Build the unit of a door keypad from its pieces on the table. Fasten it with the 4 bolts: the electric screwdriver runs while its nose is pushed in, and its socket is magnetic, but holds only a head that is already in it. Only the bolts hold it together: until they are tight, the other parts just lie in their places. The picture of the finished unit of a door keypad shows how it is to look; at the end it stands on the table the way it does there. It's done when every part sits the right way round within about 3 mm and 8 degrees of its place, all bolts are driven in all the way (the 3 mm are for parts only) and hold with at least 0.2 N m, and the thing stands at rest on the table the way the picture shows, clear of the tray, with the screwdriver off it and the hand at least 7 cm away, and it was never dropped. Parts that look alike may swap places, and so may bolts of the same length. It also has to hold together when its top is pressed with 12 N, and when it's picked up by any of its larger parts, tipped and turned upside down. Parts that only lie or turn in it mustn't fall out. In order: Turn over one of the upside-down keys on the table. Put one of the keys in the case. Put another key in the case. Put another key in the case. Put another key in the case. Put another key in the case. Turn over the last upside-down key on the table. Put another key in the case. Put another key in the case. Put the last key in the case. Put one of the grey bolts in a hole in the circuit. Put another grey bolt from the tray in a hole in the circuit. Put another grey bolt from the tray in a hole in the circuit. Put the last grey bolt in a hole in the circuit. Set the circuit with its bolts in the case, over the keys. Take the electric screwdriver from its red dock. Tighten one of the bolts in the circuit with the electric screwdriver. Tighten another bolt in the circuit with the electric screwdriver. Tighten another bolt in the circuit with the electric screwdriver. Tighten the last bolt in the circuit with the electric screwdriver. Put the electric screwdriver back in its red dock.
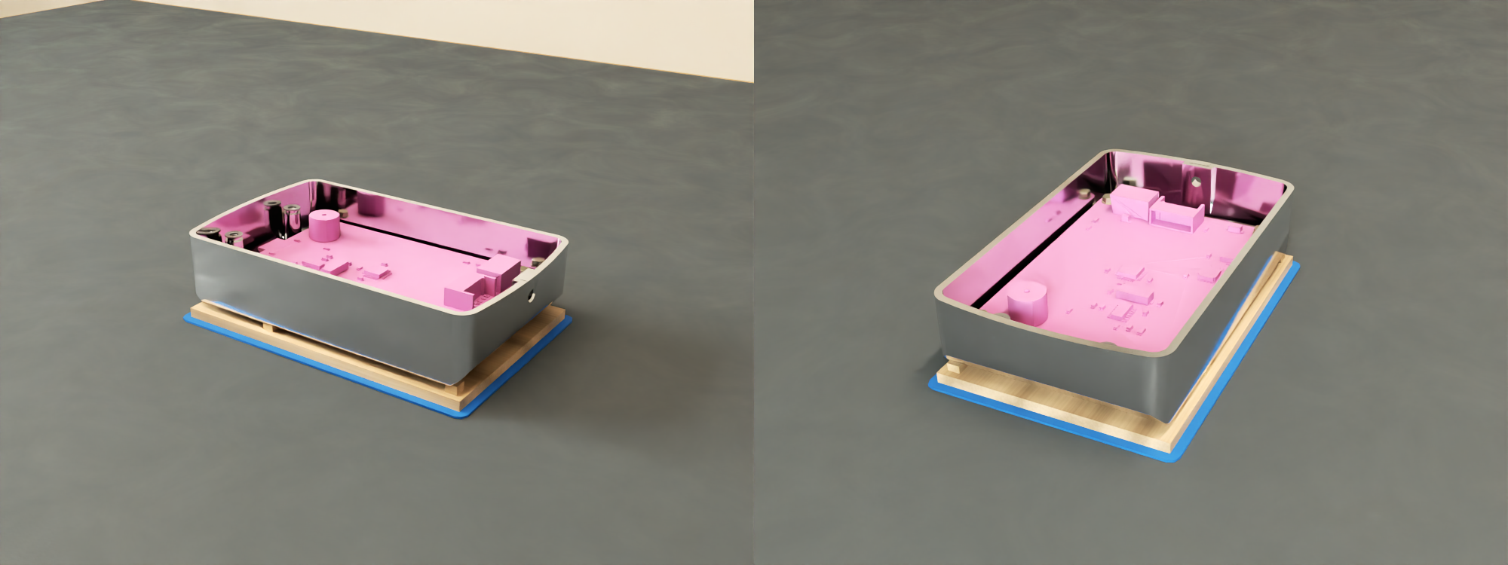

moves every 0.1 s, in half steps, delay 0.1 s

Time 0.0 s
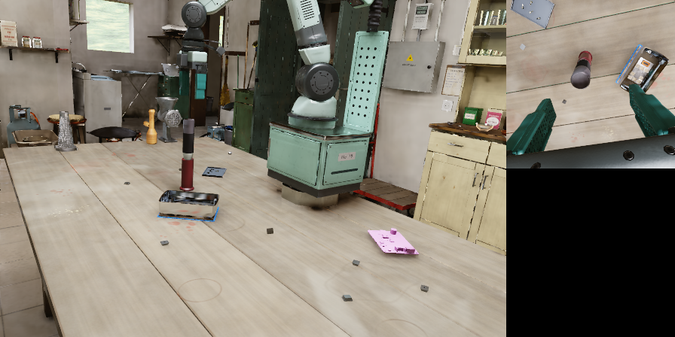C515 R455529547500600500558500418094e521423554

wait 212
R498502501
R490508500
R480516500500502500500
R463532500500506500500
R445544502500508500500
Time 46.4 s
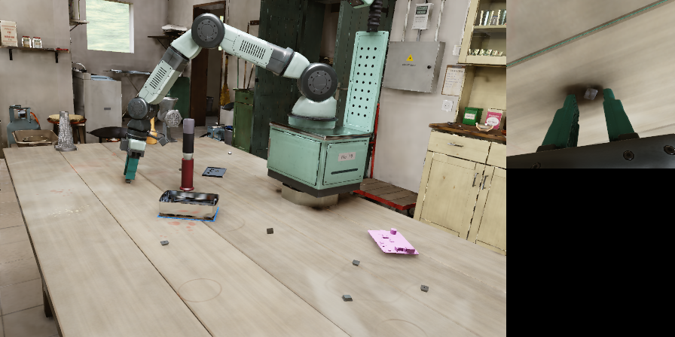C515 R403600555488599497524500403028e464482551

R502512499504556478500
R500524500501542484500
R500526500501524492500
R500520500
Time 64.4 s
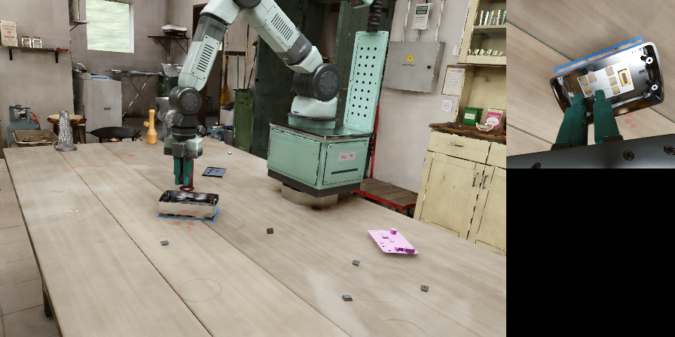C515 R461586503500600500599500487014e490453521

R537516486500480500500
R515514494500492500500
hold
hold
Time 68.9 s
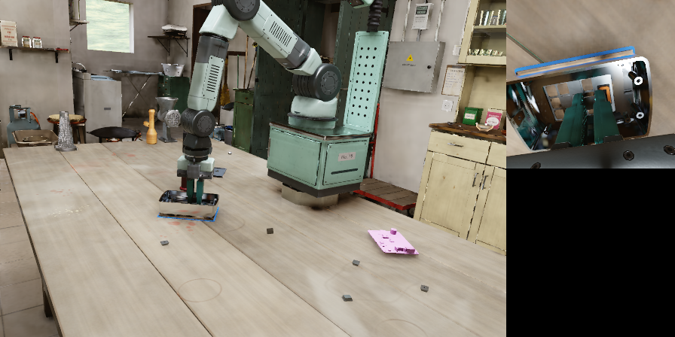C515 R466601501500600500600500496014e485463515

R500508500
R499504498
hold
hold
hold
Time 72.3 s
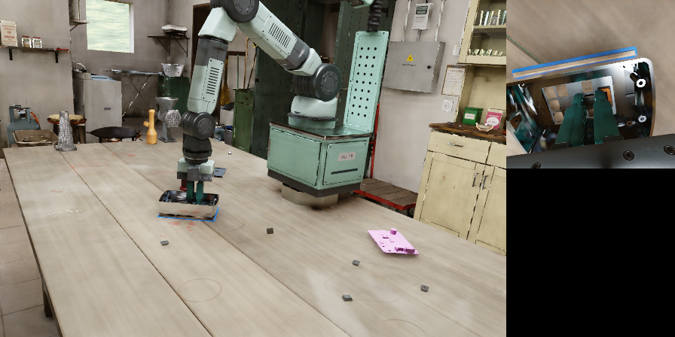C515 R466601501500600500600500496014e485464514

R500500500500500500505
hold
hold
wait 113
R500494500
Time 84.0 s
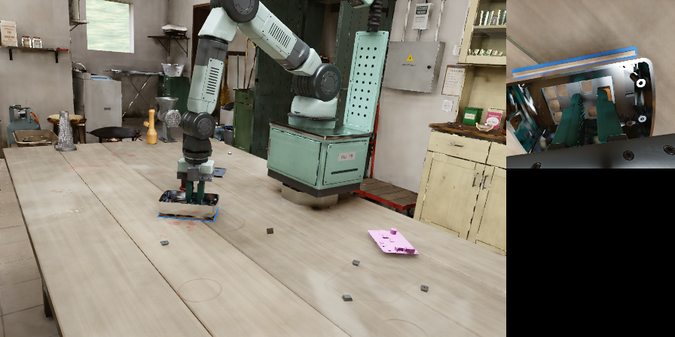C515 R466601501500600500600500496019e485464514

R500484500
R500466500
R500444500
R513436493500498500505
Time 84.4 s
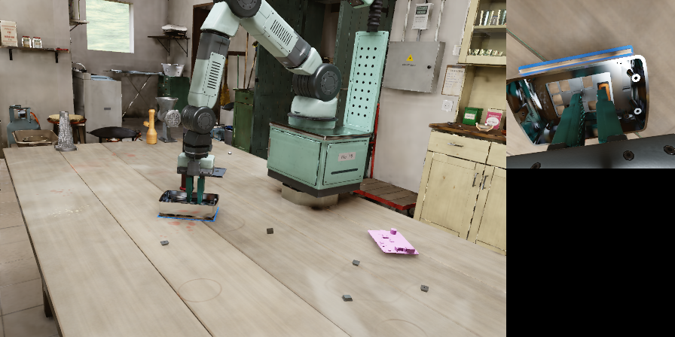C515 R466592501499600500600501496019e488458517

R540446481500496500500
R567468467502494499500
R580488460502494499500
R585500457499492498503
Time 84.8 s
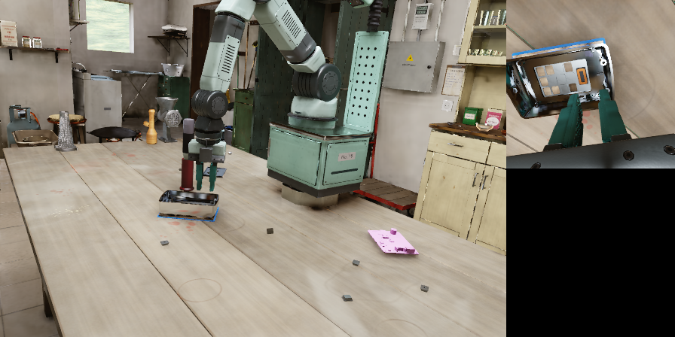C515 R478586495500600501600500500024e498450513

R586502455499492498500
R589502453500492500503
R588506454500492500500
R587510453500492500504
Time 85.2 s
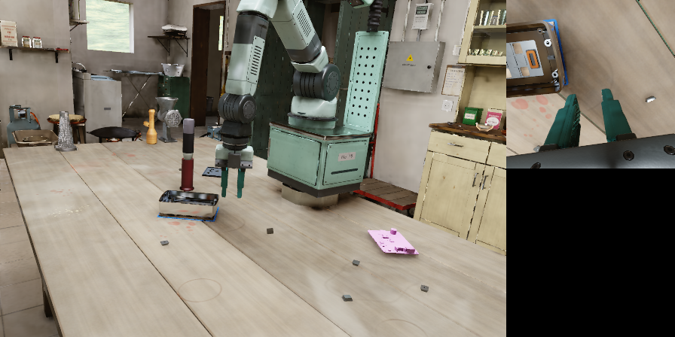C515 R499587484500600500600500506034e510449503

R585510454500494500500
R581514454500494500500
R571526459499494498500
R554532469499494498500
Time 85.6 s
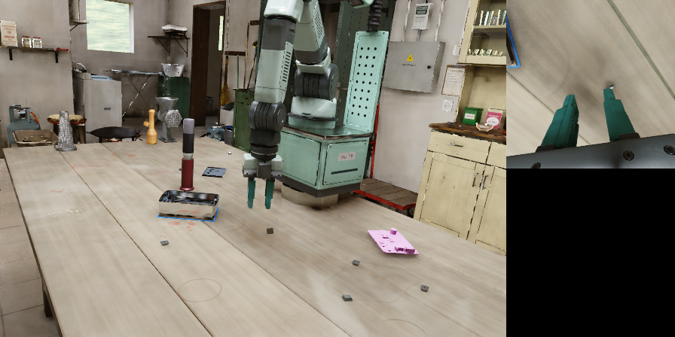C515 R513590476500600500599500511034e522452493

R533530484
R511520495500500500505
R502510499500500500500
hold
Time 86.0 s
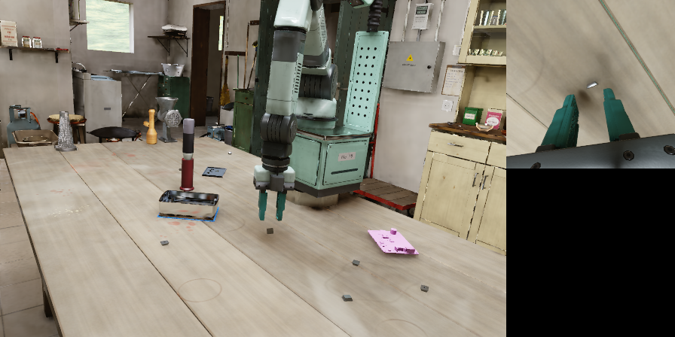C515 R518595473500600500599500512039e524456488

R498500501500500500497
hold
R500500500
hold
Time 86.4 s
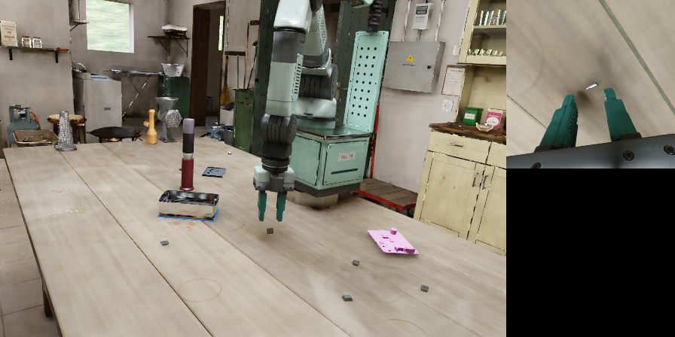C515 R518595473500600500599500512036e524456488

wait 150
R501500502500506500500
R501500502500516500500
R500502503500530500500
R498504504500544500503
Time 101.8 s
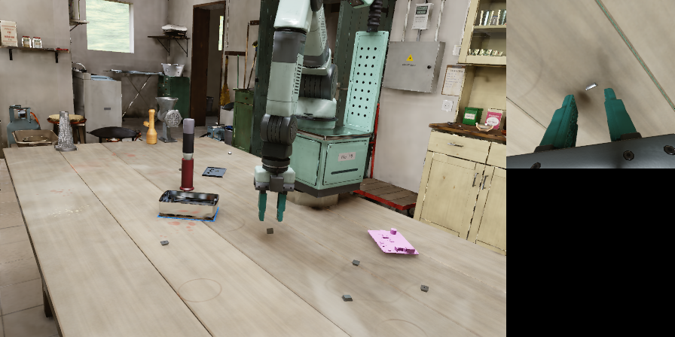C515 R518595474500600500600500504036e524456488

R499506506500556500500
R501506504500562500500
R501506504500564500495
R501506504500564500494
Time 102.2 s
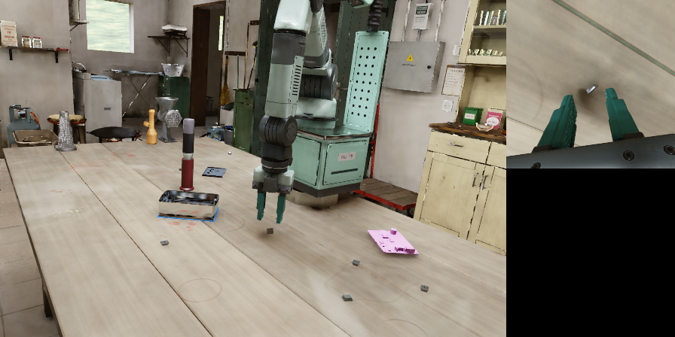C515 R518596475500600500590500457038e524457487

R502506506500562500500
R502508506500564500500
R499508506500564500500
R499508506500562500500
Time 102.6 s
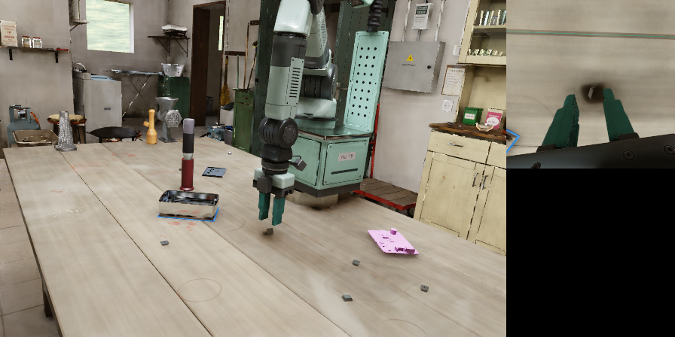C515 R518598476500600500565500424033e524458487

R501512504500554500500
R500520503500540500500
R497520507500522500500
R497516512500508500500
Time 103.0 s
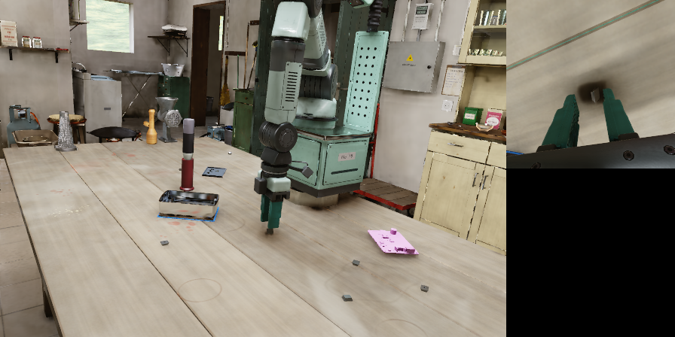C515 R518601477500600500534500406033e521462486

R495510513
R495504513
R501500502
R505500487500500500503
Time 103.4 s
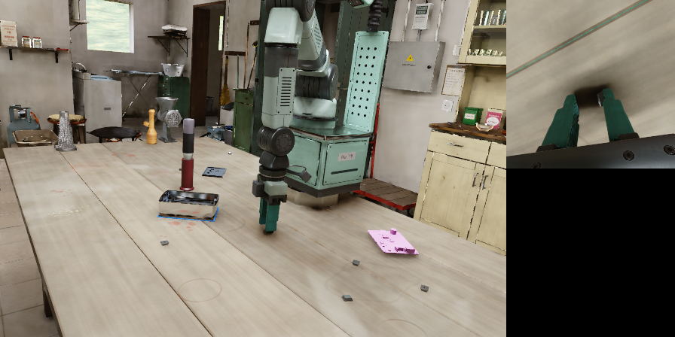C515 R517603479500600500533500406033e518463486

R504506482500500500503
R504512485500500500497
R501512492
R500508497
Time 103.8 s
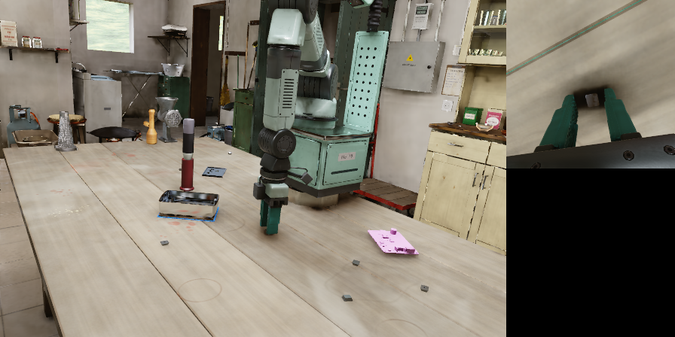C515 R518605476500600500533500406030e520465484

R500506500
R500506500
hold
hold
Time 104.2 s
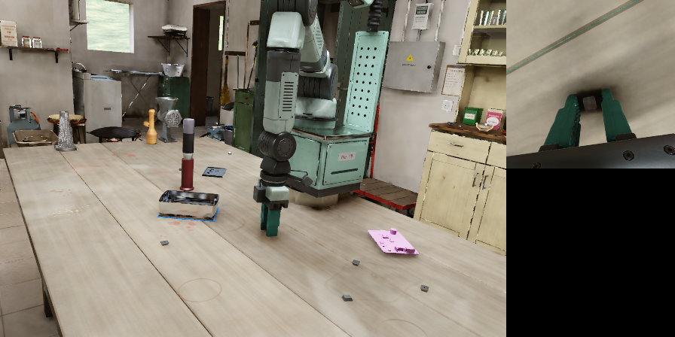C515 R518605476500600500533500406030e520465484

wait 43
R501500502500498500500
R501496502500494500500
R501494502
hold
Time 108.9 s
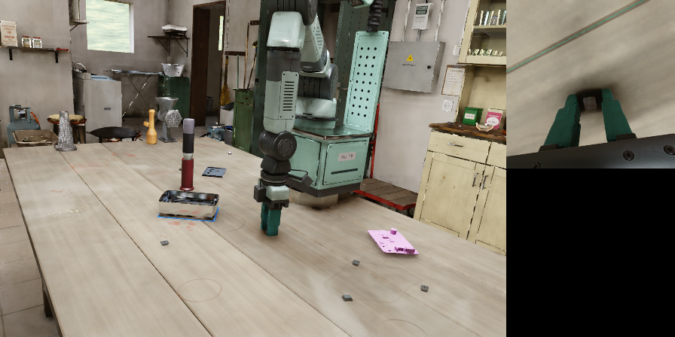C515 R518605476500600500535500406030e520465484

R500498500500498500500
hold
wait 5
R500500500500500500481
hold
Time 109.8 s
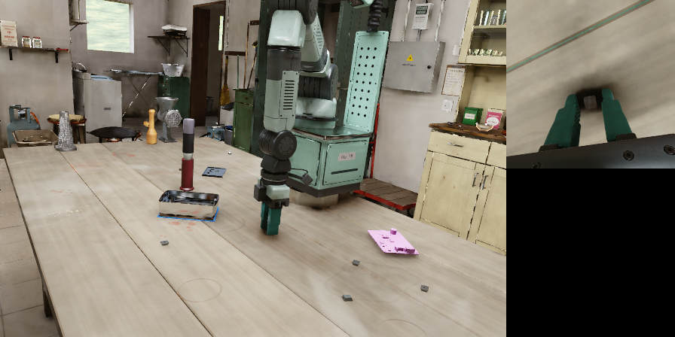C515 R518604476500600500536500407030e520464484

hold
hold
hold
hold
R500500500500500500496
R500500500500500500505
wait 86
R500494500
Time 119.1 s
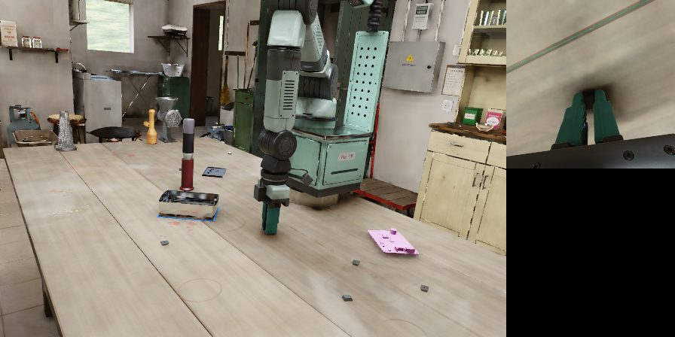C515 R518604476500600500536500407014e520464484

R500480500
R497462502500506500500
R486442505500516500500
R471440511500532500500
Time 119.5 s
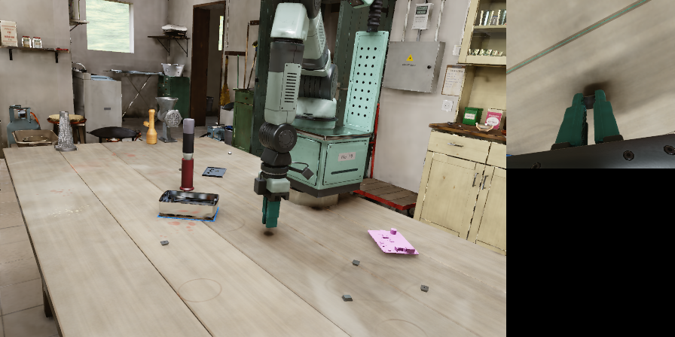C515 R516595477500600500529500404014e524457488

R454456518500552500500
R440474523500564500500e494482516
R434484525500570500500
R433490523500570500500
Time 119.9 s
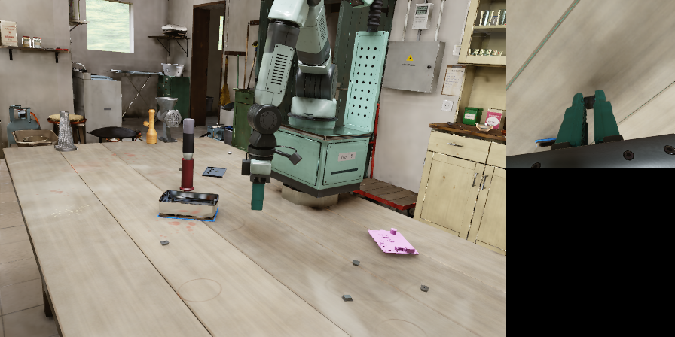C515 R504589482500600500482500402014e523452492

R431490525500570500500
R434492525500568500500
R436492524501568502500
R435492522501570502500
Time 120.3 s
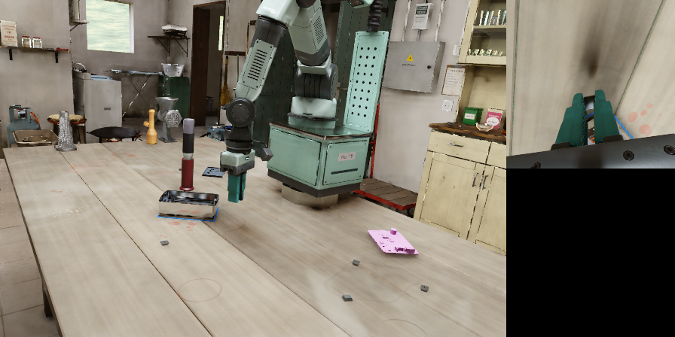C515 R491588487500600500441500419014e521453492

R436492524500568500500
R434492525500570500500
R437492526500568500500
R439494524500568500500
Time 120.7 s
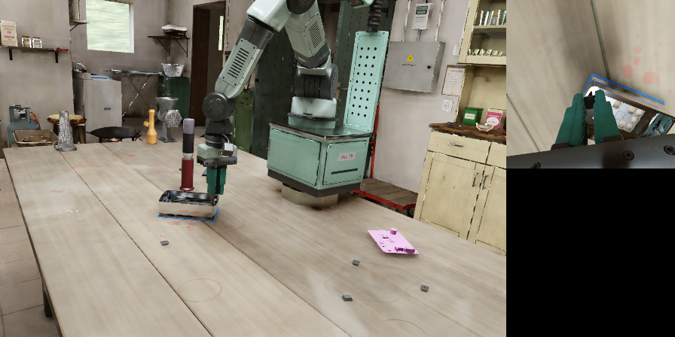C515 R478586492500600500409500459014e518457491

R439498524500568500500
R446518521501558502500
R462548515501540502500
R481562508500522500500
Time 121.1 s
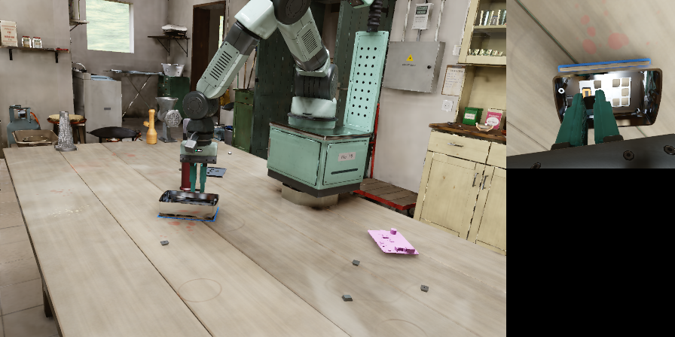C515 R467590496500600501400500499014e512464488

R492552503498510501500
R497530500
R500514500
hold
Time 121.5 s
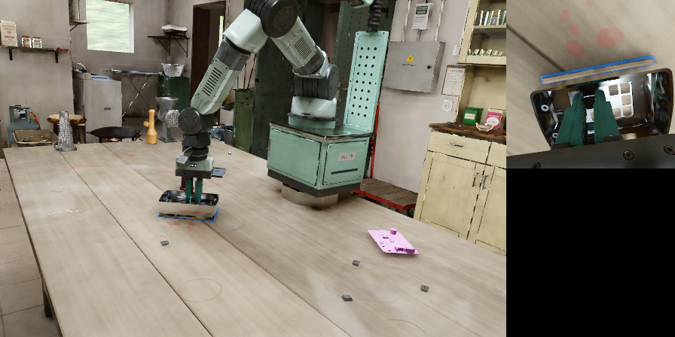C515 R466598497500600500400500504014e507469488

hold
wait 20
R500502500
R500508500e501512492
R499514498
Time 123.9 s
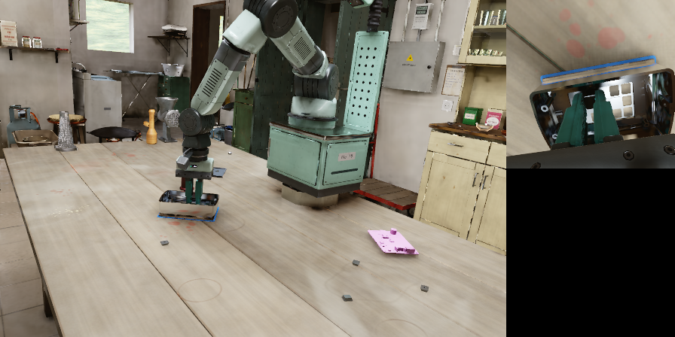C515 R466599497500600500400500504014e507470487

R499514498
R498512501
hold
R500502500
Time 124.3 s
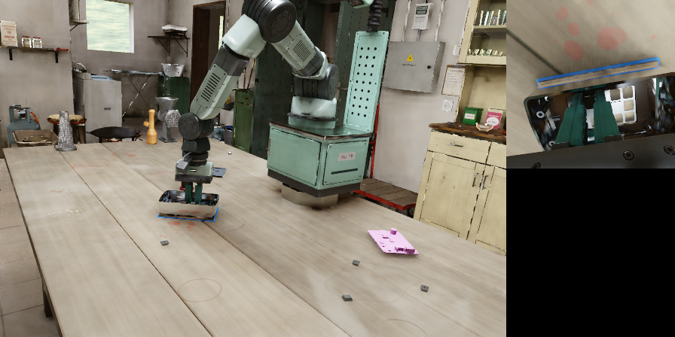C515 R465601497500600500400500503014e506472487

hold
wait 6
R500500500502500499514
R500500500502500499505
hold
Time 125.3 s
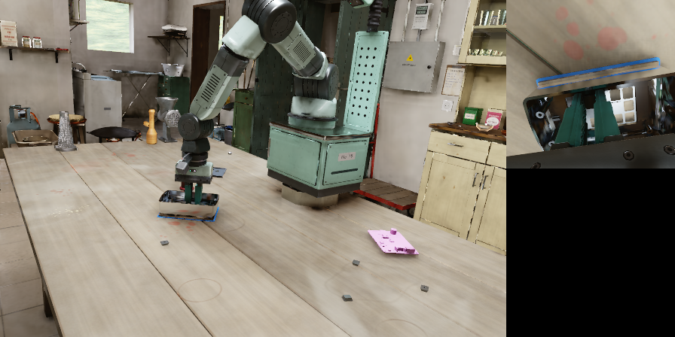C515 R465601497500600501400500503019e507473486

hold
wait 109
R500490500
R500474500
R502448499
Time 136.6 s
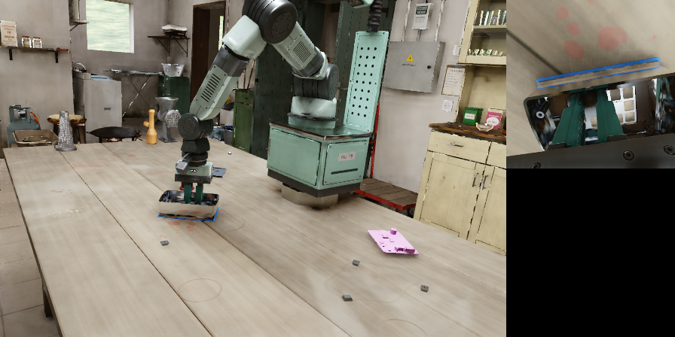C515 R465600497500600500400500503019e508471487

R503424500
R507412513
R512418533500502500500
R522430558500506500500
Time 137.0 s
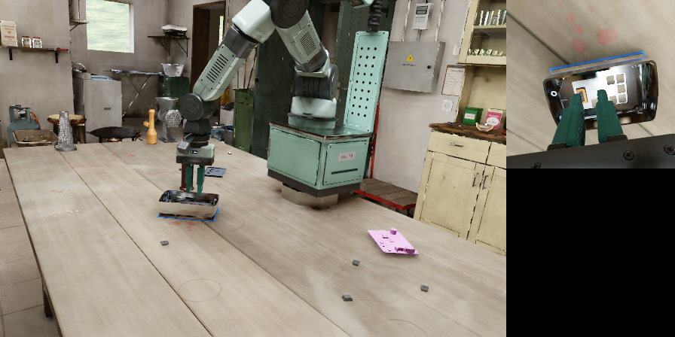C515 R467584498500600500400500504019e516458491

R532448578500508500500
R537458589500508500500
R539466588502508499500
R537468592502510499500
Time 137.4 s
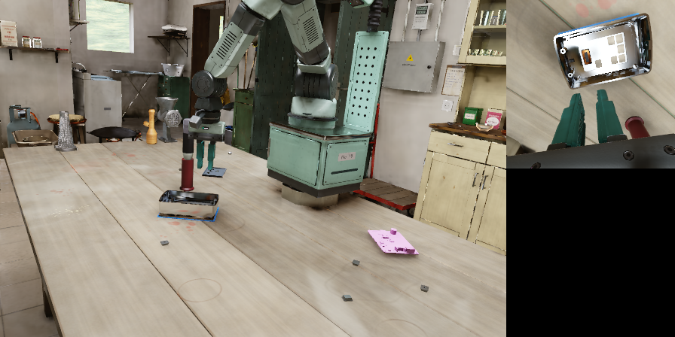C515 R473573515499600500400499509019e517445503

R532472593502510499500e497462551
R527476599500512500500
R521480601500512500500
R510484603502514499500
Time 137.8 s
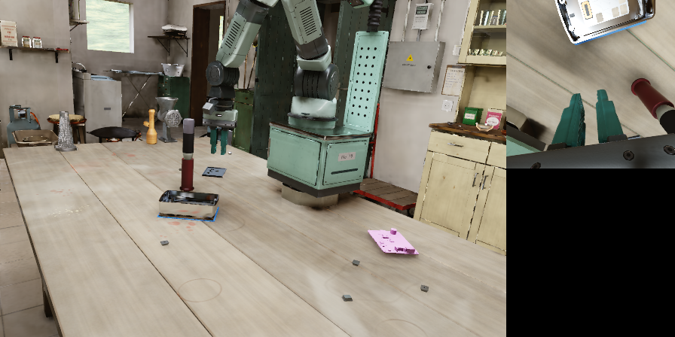C515 R480567535499600500401499517019e515437516

R502488602500516497504
R487498598500516500500e451508538
R473510596500514500500
R458518592502512499500
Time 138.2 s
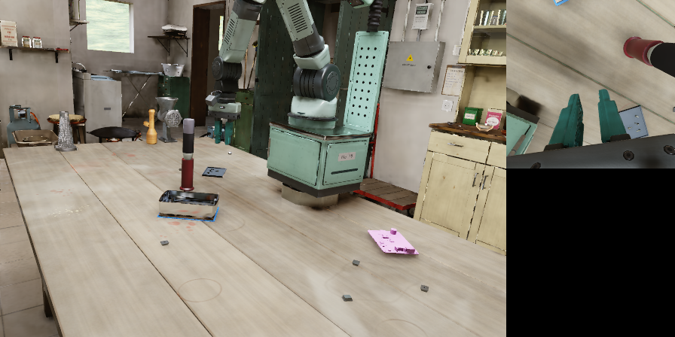C515 R479565557500600499404500528023e505438525

R449522591502512499503
R443524582500510500500
R436526578501508502504
R432526573501508502500
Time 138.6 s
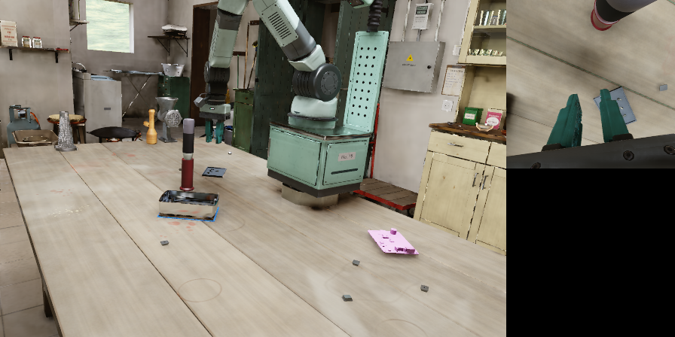C515 R468570575500600499407500536030e489447533

R433526571500508500504
R431528569500506500500
R430530570501506502503
R430538567501506502500
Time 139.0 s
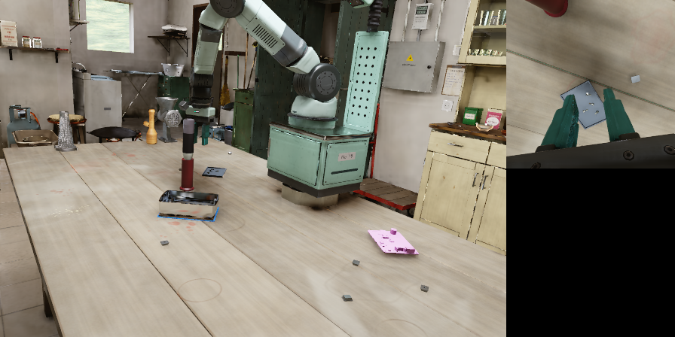C515 R453576591501600500409501540037e477460542

R434548562501506502500
R447564550e455576537
R461574535500504500500
R478560518
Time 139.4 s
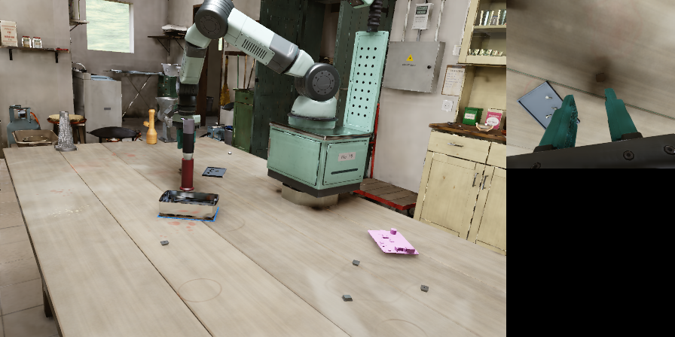C515 R440590604501600500410501544037e467476550

R490540507500500503505
R498520501
R501508502501500502500
R502500499500500500497
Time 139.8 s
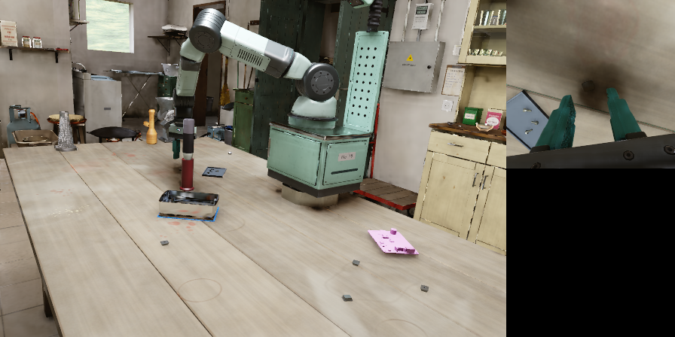C515 R439595605500600500410500544042e465479553

hold
hold
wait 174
R500500500500502500500
R500500500500508500500
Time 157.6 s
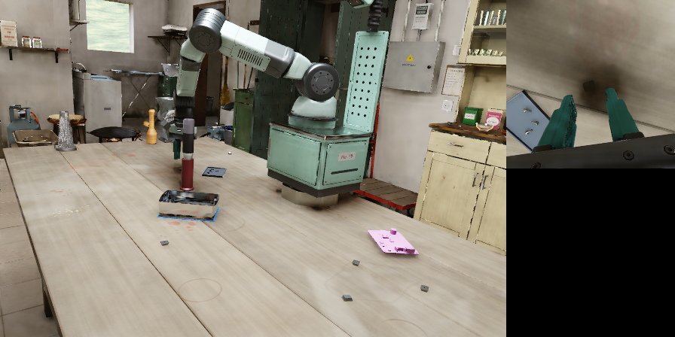C515 R439595605500600500410500544039e465479553

R501502502500518500503
R501504502500536500500
R500506500500552500493
R499508498500562500500
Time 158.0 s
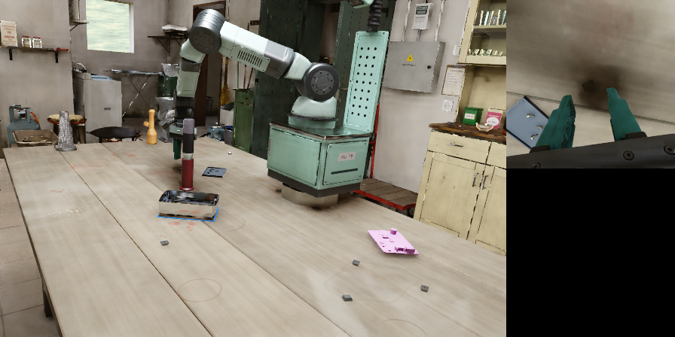C515 R440596605500600500424500565041e465481551

R500510497500566500492
R500510497502568499500e495524479
R498510497500570500500
R498512497500568500500
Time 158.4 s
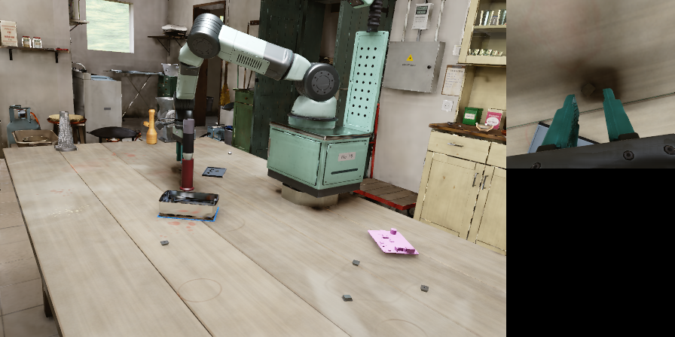C515 R439598604500600500459500591033e464485548

R499510498500568500496
R500510497500568500500
R499510496500568500500e497520485
R500520497500552500500
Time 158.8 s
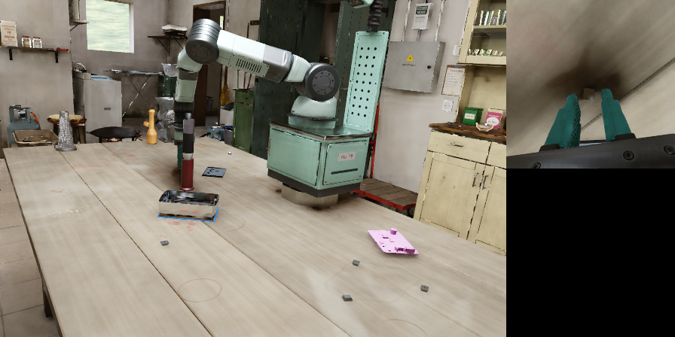C515 R439600604500600500509500600029e463489546

R502528499500534500500
R501526502500518500500
R498516501500506500503
R499508498
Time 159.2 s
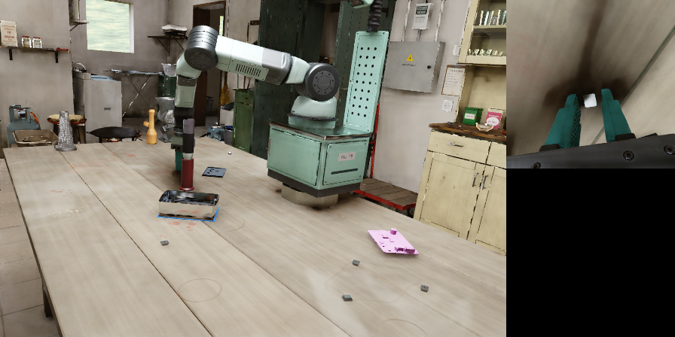C515 R439605603500600500530500595029e462493546

R499504498
R500504500500498500497
hold
hold
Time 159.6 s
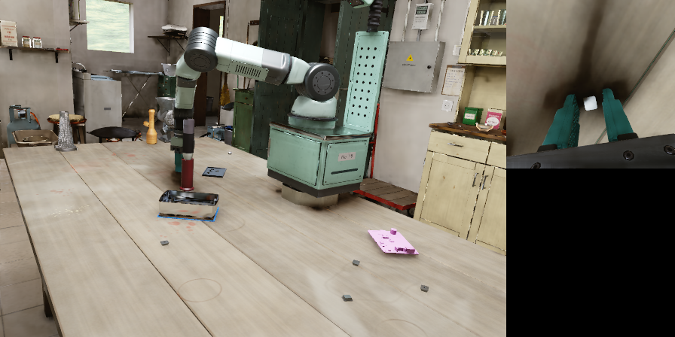C515 R439605603500600500530500595030e462493546

R499504498
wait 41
R499500498500502500500
R499496498
R499494498500502500500
